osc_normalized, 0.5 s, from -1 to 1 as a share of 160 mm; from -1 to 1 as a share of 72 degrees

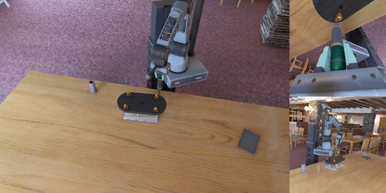R 293 -232 294, -14 15 -98, -76 -65 1, 30. Base. Camera 1112 -624 1088, -64 23 -73, 33 94 1

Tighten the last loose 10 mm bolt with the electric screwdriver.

[0.000, -0.001, -0.013, 0.000, 0.000, 0.000, 1.00, 0.000, 0.000, 0.000]
